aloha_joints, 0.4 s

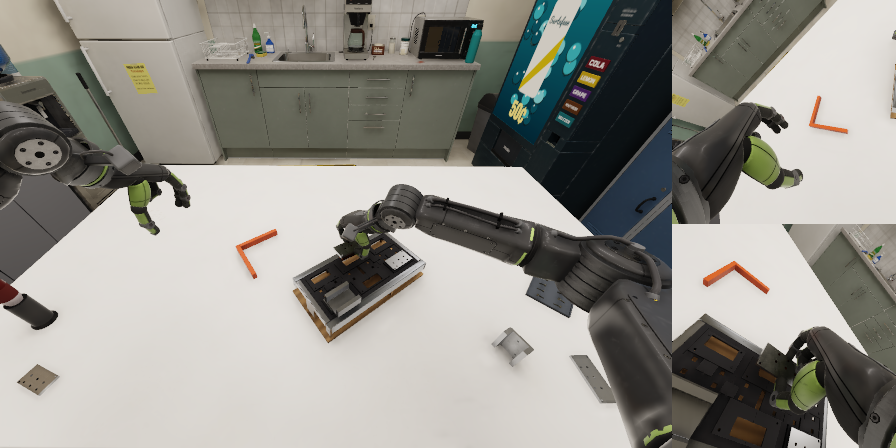R joints 76 31 -83 94 61 -58 32, 543 -33 104, -1 3 -100, 81 59 1, 17, tips 17 26 106, 17 70 107, 6 45 63, -10 43 56, -22 42 51. L joints 74 71 -52 110 76 -80 26, 485 333 263, 0 0 -100, -99 17 0, 67, tips 15 -6 124, 24 -88 125, 7 -88 125, -10 -41 66, -21 -39 59. Torso joints 367. Base. Head 1 42. Camera 107 3 583, 74 1 -67, 1 -100 0
[1.284, 1.238, -0.901, 1.922, 1.325, -1.398, 0.459, 0.69, 0.015, -0.006, 0.124, 0.024, -0.088, 0.125, 0.007, -0.088, 0.125, -0.010, -0.041, 0.066, -0.021, -0.039, 0.059, 1.329, 0.536, -1.448, 1.645, 1.059, -1.004, 0.565, 0.17, 0.017, 0.026, 0.106, 0.017, 0.070, 0.107, 0.006, 0.045, 0.063, -0.010, 0.043, 0.056, -0.022, 0.042, 0.051, 0.367, 0.000, 0.000, 0.000, 0.011, 0.733]

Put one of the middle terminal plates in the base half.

[1.284, 1.238, -0.901, 1.923, 1.325, -1.398, 0.460, 0.69, 0.015, -0.006, 0.124, 0.024, -0.088, 0.125, 0.007, -0.088, 0.125, -0.010, -0.041, 0.065, -0.021, -0.039, 0.059, 1.327, 0.533, -1.458, 1.652, 1.032, -1.007, 0.567, 0.02, 0.020, 0.044, 0.099, 0.020, 0.052, 0.098, 0.006, 0.045, 0.063, -0.010, 0.043, 0.056, -0.021, 0.042, 0.051, 0.368, 0.000, 0.000, 0.000, 0.011, 0.733]
